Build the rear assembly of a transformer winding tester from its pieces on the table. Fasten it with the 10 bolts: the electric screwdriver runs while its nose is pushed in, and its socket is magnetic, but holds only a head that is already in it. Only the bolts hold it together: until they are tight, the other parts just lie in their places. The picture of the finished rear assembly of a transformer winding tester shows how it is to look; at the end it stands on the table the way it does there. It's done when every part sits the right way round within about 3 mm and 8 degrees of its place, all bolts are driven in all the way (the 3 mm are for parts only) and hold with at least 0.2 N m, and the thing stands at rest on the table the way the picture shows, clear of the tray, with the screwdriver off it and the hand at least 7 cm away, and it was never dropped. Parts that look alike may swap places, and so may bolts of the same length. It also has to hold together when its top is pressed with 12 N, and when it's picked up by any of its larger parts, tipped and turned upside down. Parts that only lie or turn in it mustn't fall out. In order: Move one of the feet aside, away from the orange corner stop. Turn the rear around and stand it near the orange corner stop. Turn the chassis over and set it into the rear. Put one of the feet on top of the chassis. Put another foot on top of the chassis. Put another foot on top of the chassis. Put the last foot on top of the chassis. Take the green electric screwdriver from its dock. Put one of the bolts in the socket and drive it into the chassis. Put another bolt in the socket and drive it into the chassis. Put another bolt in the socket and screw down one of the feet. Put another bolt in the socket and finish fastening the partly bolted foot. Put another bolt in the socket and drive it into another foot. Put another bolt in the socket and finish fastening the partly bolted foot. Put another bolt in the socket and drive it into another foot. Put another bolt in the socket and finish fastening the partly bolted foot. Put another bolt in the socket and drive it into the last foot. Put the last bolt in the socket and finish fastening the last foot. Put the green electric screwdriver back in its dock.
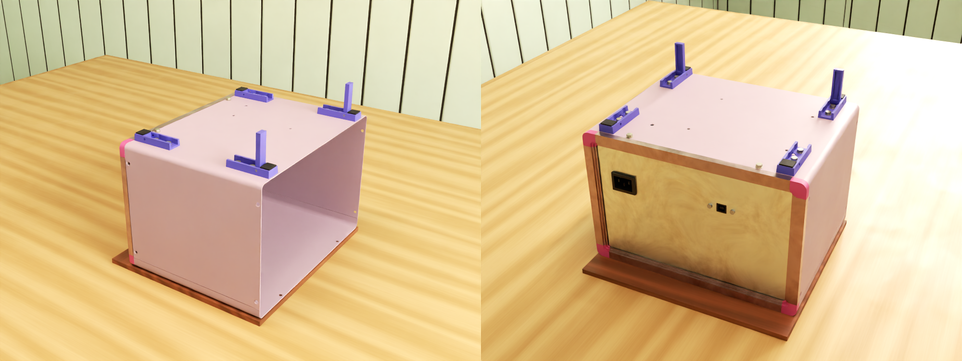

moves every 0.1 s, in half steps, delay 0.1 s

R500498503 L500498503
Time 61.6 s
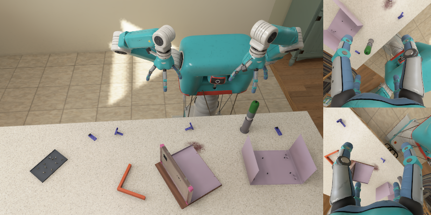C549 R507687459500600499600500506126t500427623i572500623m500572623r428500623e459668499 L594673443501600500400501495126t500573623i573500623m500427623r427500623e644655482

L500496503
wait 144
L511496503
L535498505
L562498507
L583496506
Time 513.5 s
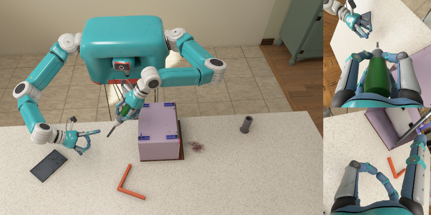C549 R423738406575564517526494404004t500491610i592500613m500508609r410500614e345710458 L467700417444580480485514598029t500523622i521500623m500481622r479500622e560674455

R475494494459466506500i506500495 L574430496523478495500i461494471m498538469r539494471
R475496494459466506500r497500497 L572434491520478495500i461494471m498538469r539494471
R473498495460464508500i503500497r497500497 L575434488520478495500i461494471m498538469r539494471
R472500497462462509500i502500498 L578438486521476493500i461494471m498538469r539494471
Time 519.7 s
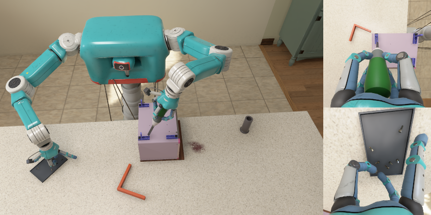C549 R378761397501600500492501600008t500489611i592500612m500511611r407500612e340701459 L503687406465594498431476568029t500523622i521500623m500481622r479500622e565661460

L499502501i461494471m498538469r539494470
L500500503i461494471m498538469r539494470
L500500506i461494471m498538470r539494471
Li461494471m498538470r539494471
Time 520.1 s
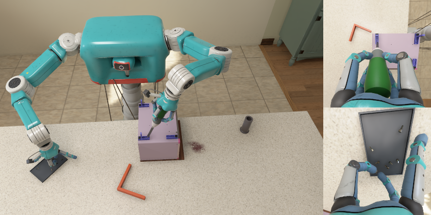C549 R378761397501600500492501600008t500489611i592500612m500511611r407500612e340701459 L503689406465594498431476568029t500523622i521500623m500481622r479500622e565662460

L500498503i461494471m498538470r539494471
Li461494471m498538470r539494471
L500498503i461494471m498538470r539494471
L500498503i461494471m498538470r539494471
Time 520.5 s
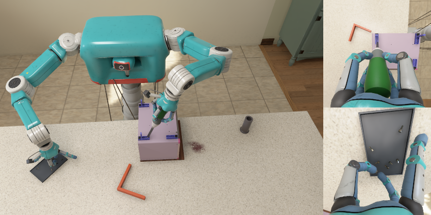C549 R378761397501600500492501600008t500489611i592500612m500511611r407500612e340701459 L503690406465594498431476568029t500523622i521500623m500481622r479500622e565662460

L500498503i461494471m498538470r539494471
L500494503i461494471m498538469r539494470
Li461494471m498538469r539494470
Li461494472m498538470r539494471
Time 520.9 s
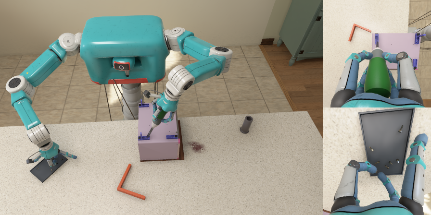C549 R378761397501600499492501600008t500489611i592500612m500511611r407500612e340701459 L503690406465594498431476568029t500523622i521500623m500481622r479500622e565662460

Li461494471m498538470r539494471
Li461494471m498538470r539494471
Li461494471m498538469r539494470
Li461494471m498538469r539494470
Li461494471m498538470r539494471
Li461494471m498538470r539494471
L500494500i461494471m498538470r539494471
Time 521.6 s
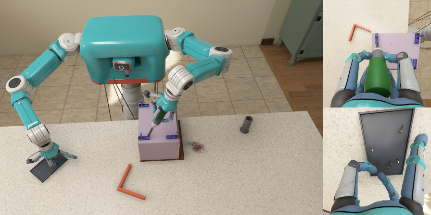C549 R378761397501600500492501600008t500489611i592500612m500511611r407500612e340701459 L503690406465594498431476568029t500523622i521500623m500481622r479500622e565662460

L500492497i461494471m498538469r539494470
Li461494471m498538469r539494471
L500494500i461494471m498538470r539494471
L501496501i461494471m498538470r539494471
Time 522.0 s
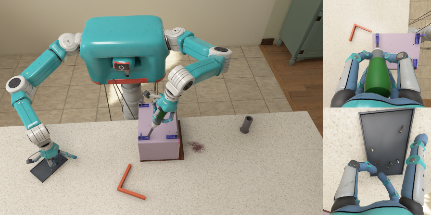C549 R378761397501600500492501600008t500489611i592500612m500511611r407500612e340701459 L503690405465594498431476568029t500523622i521500623m500481622r479500622e565662459

L504496501i461494471m498538470r539494471
L506498503i461494471m498538469r539494470
L504496501i461494471m498538469r539494470
L504494501i461494471m498538470r539494471
L504494501i461494471m498538470r539494471
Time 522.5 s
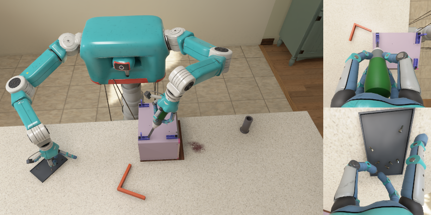C549 R378761397501600500492501600008t500489611i592500612m500511611r407500612e340701459 L504690405465594498431476568029t500523622i521500623m500481622r479500622e565662460

Li461494471m498538469r539494470
L500496503500500497500i461494471m498538469r539494470
L482494501500500486500i461494471m498538469r539494470
L459490501502500473500i461494471m498538470r539494471
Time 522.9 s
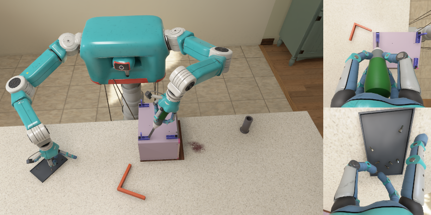C549 R378761397501600500492501600008t500489611i592500612m500511611r407500612e340701459 L504690405466594498431476568029t500523622i521500623m500481622r479500622e565662460

L448488501501500466500i461494471m498538470r539494471
L446490502501500466500i461494471m498538470r539494471
L452494502502498470500i461494471m498538470r539494471
L458498502502500473500i461494471m498538470r539494471
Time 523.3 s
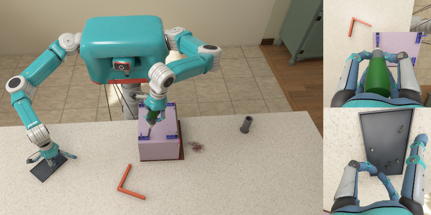C549 R378761397501600499492501600008t500489611i592500612m500511611r407500612e340701459 L495688405486599499428491568029t500523622i521500623m500481622r479500622e551656455

L473502501500500483500i461494471m498537471r539494471
Li461494471m498537471r539494471
Li461494471m498537471r539494471
L503502500i461494471m498537471r539494471
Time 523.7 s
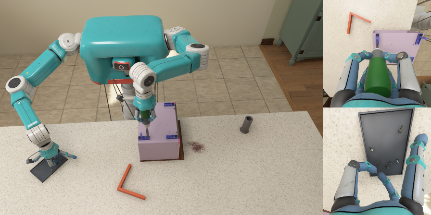C549 R378761397501600499492501600008t500489611i592500612m500511611r407500612e340701459 L489688405499600499427500568029t500523622i521500623m500481622r479500622e540653453

Li461494471m498537471r539494471
Li461494471m498537471r539494471
Li461494471m498537471r539494471
Li461494471m498537471r539494471
L501498501i461494471m498537471r539494471
L501488501i461494471m498537471r539494471
